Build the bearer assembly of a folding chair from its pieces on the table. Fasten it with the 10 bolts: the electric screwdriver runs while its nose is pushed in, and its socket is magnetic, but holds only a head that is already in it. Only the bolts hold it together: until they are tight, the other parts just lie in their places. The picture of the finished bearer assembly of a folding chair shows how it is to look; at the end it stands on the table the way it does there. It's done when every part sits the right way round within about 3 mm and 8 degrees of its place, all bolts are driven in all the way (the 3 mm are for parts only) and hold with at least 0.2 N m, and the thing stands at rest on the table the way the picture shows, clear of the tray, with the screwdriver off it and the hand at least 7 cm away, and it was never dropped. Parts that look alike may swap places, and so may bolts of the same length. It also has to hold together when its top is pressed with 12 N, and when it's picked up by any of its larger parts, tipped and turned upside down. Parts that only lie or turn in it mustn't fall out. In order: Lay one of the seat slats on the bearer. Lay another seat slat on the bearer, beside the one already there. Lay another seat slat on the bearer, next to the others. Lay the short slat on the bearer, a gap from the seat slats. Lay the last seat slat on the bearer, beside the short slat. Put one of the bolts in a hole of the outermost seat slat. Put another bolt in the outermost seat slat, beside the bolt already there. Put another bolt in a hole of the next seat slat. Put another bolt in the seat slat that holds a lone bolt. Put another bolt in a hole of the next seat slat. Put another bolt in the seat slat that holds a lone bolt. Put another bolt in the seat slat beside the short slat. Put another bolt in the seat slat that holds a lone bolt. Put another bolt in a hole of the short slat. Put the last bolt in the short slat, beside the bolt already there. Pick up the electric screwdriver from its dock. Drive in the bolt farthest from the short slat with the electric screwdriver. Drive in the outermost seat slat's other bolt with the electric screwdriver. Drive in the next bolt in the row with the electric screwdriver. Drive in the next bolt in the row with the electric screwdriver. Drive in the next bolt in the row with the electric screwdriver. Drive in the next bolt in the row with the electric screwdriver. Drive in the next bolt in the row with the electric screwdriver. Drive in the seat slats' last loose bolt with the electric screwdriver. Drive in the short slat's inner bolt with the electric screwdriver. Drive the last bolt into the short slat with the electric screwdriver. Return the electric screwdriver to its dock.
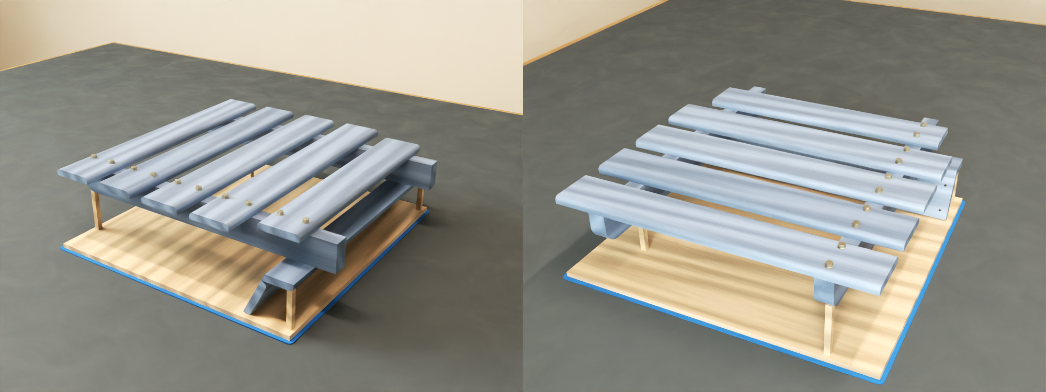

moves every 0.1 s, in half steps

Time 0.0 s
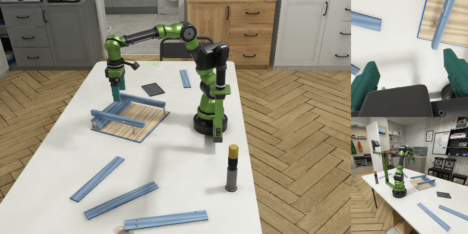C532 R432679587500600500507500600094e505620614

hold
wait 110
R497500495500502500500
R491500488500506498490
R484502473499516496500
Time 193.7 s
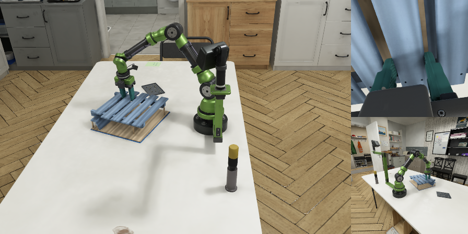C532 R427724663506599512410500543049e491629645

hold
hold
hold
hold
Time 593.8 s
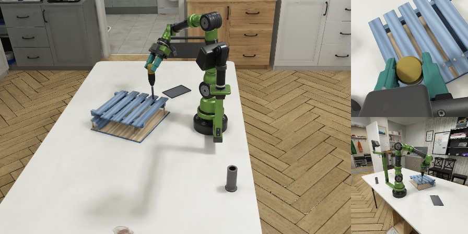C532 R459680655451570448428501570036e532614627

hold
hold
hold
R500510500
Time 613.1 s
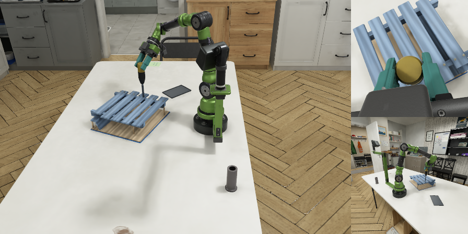C532 R446681661451570449428500569036e522615635

hold
R500506498
R500496498
R498488500
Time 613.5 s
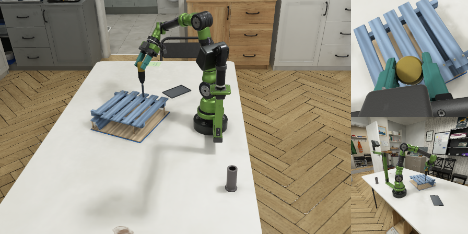C532 R446680661451570449428500569036e523615635

R496488503
R491484504
R483484508
R480488510
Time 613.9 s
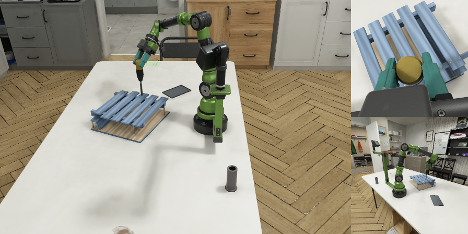C532 R443677662451570449428500569036e522615636

R478494511
R482498510
R487500507
R495502503
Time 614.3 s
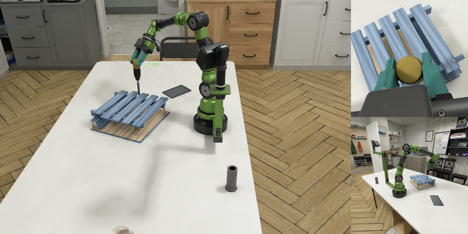C532 R439677664451570449428500569036e519616638

R498502502
R500502502
R500504502
R500504500
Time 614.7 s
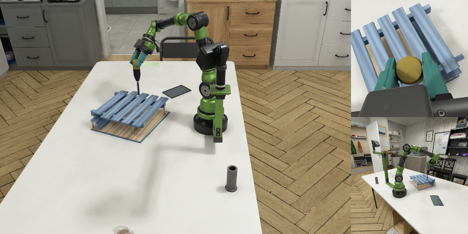C532 R439678664451570449428500569036e518617638

R502506500
R502508500
R500508500
R500508500
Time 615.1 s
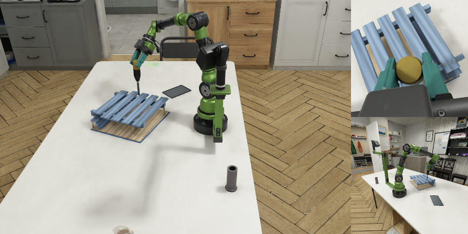C532 R439678664451570449428500569036e518617639

R500508498
R502508498
R500510498
R500510498
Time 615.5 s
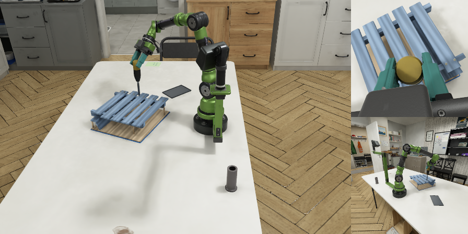C532 R440679664451570448428501569036e518617639

hold
hold
hold
hold
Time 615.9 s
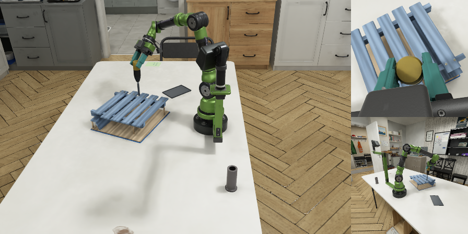C532 R440679664451570449428500569036e518617639

hold
hold
hold
hold
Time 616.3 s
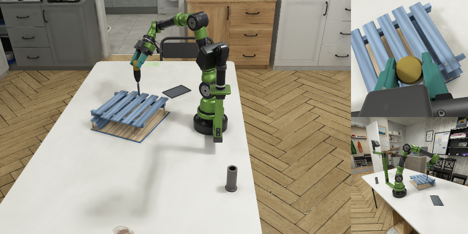C532 R440679664451570449428500569036e518617639

R500508500
R500512500
R500514500
hold
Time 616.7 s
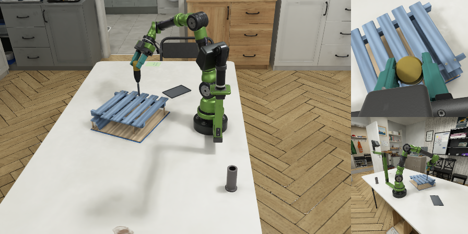C532 R440680664451570449428500569036e518617639

hold
hold
hold
hold
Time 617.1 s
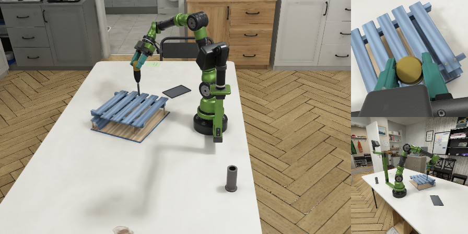C532 R440680664451570448428500569036e518617639

R500510500
hold
hold
R500510498
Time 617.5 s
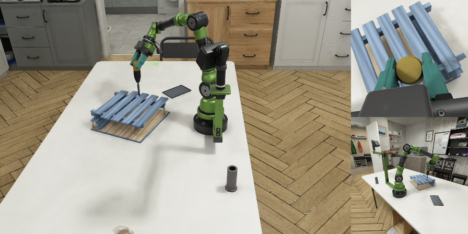C532 R440680664451570448428501569036e518617639

hold
hold
hold
hold
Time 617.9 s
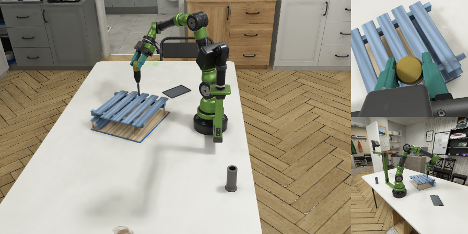C532 R440680664451570449428500569036e518617639

R500510498
hold
R500510500
hold
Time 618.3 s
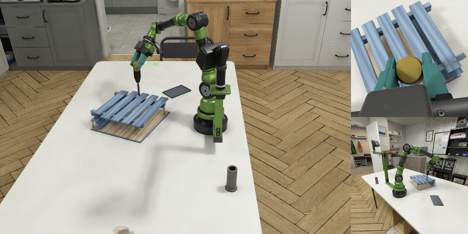C532 R440680664451570449428500569036e518617639

hold
hold
R500510500
hold
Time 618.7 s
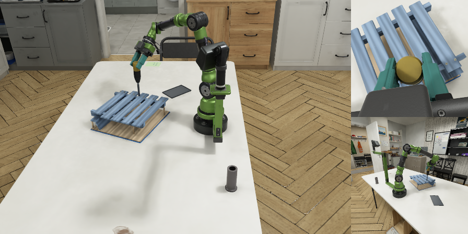C532 R440680664451570448428500569036e518617639

hold
hold
hold
hold
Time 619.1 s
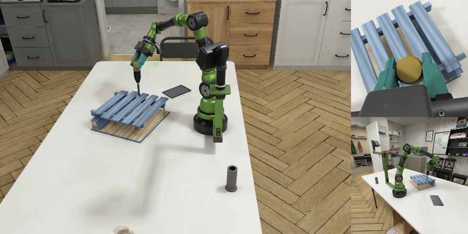C532 R440680664451570448428501569036e518617639

R500510500
hold
hold
hold
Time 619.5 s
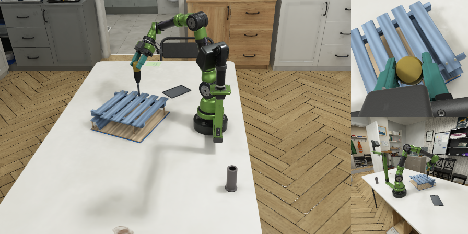C532 R440680664451570448428501569036e518617639

hold
R500510500
hold
hold
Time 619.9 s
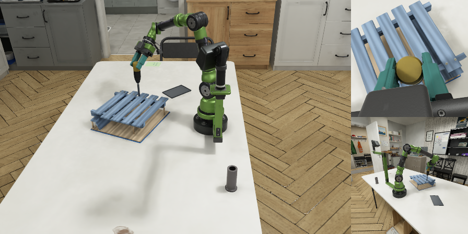C532 R440681664451570448428501569036e518617639

hold
R500510500
hold
hold
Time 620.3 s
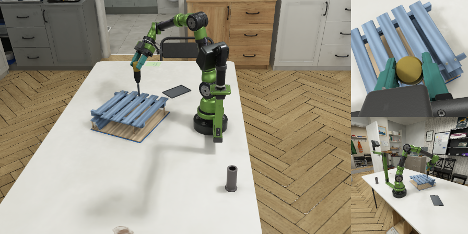C532 R440681664451570448428501569036e518617639

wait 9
R500506500
R500498500
R500488500
R498486502
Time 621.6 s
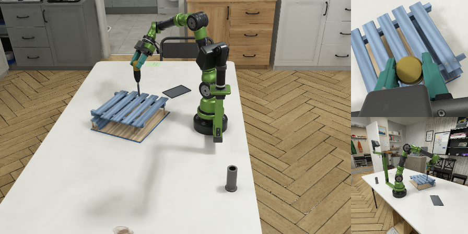C532 R440679664451570448428501569036e518617639

R493482506
R481484508
R473488510e490506519
R472494512
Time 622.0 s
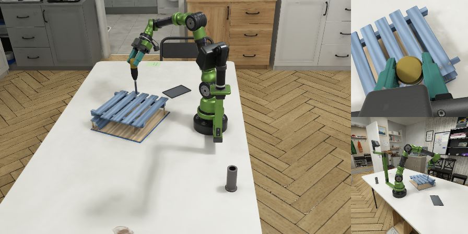C532 R435677666451571449428500569036e516617641

R474496514
R481500508
R491502504
R496504503
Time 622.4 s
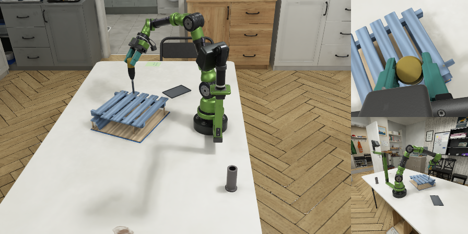C532 R432677668451570449428500569036e514619644

R500504500
R500504500
R500504500
R502504500
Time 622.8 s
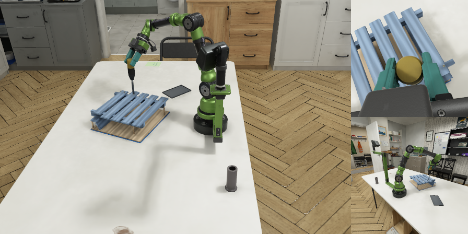C532 R432678668451570449428500569036e514619644

R502506500
R502508500
R502508500
R500510500
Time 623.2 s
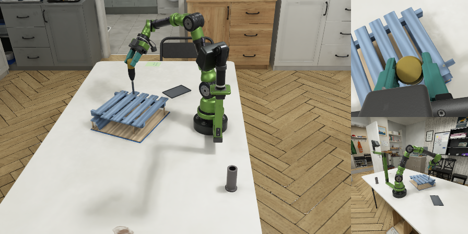C532 R432678668450570449428500569036e514619644

hold
R500510500
R502510500
hold
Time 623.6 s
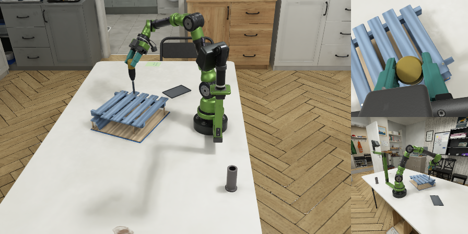C532 R433679668451572450428500570036e514619644

R499508494
hold
hold
hold
